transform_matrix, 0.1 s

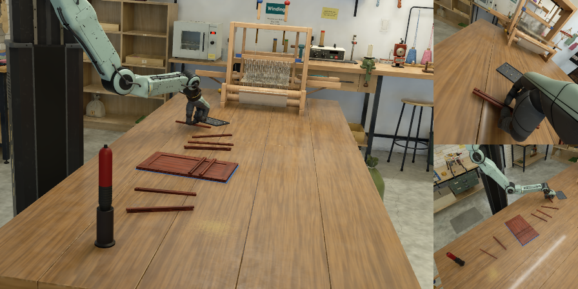R -131 642 14, -13 -7 -99, -45 89 0, 0, tips 23 43 128, 25 70 131, 8 54 76, -13 51 68. Base. Camera 1776 -464 566, -81 52 -28, 53 85 7
matrix: -0.885 -0.448 -0.128 -0.131 -0.443 0.894 -0.068 0.642 0.145 -0.003 -0.989 0.014; gripper: 0.000; thumb: 0.023 0.043 0.128; index: 0.025 0.070 0.131; middle: 0.008 0.054 0.076; ring: -0.013 0.051 0.068
base: 0.000 0.000 0.000

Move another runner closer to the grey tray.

matrix: -0.886 -0.444 -0.130 -0.131 -0.441 0.896 -0.059 0.644 0.142 0.005 -0.990 -0.001; gripper: 0.001; thumb: 0.024 0.049 0.126; index: 0.026 0.064 0.128
base: 0.000 0.000 0.001
